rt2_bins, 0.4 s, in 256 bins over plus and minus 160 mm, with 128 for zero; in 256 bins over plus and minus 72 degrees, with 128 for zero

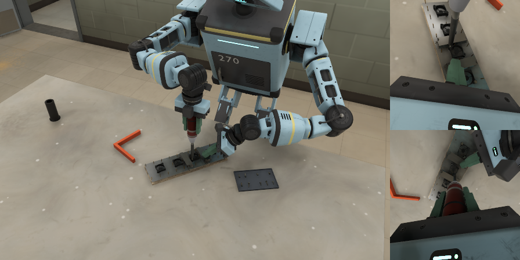R 538 -30 182, 1 -1 -100, -1 100 -1, 37. L 504 11 43, 26 -70 -67, -94 -35 -1, 0. Base. Camera 1352 357 921, -70 -32 -64, -42 91 0

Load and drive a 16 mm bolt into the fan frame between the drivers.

0 128 128 127 128 128 128 193 128 128 128 128 128 128 254 128 128 128
